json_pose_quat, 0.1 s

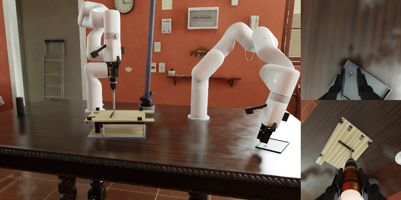R 379 -75 289, 2 0 -100, -65 -76 -1, 34. L 464 605 52, 3 -26 -97, -99 -11 0, 26. Camera 1505 368 386, -96 -22 -19, -22 97 1
{"right": {"position": [0.379, -0.075, 0.289], "rotation": [0.004, -0.938, 0.347, -0.007], "gripper": 0.034}, "left": {"position": [0.464, 0.605, 0.052], "rotation": [0.087, 0.740, -0.660, 0.099], "gripper": 0.026}}

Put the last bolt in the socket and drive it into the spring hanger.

{"right": {"position": [0.379, -0.075, 0.290], "rotation": [0.004, -0.938, 0.346, -0.007], "gripper": 0.024}, "left": {"position": [0.463, 0.606, 0.047], "rotation": [0.087, 0.744, -0.655, 0.099], "gripper": 0.009}}
